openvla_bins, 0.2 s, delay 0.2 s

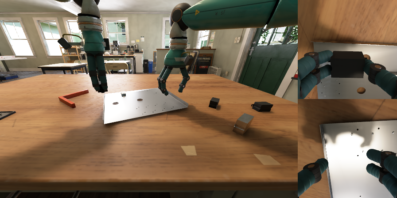R 96 -37 426, -2 91 41, -94 13 -32, 54, tips 0 -36 146, 12 35 147, -12 35 147. L -159 -53 355, 0 92 40, -34 -38 86, 38, tips 0 28 145, 12 -28 147, -12 -28 147. Base. Head 0 24. Camera 209, 0 -91 -41

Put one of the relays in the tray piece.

128 128 128 128 128 128 111 128 128 128 128 128 128 128 128 128 128 128 128 128 128 128 48 128 128 128 128 128 128 128 128 128 128 103 128 128 128
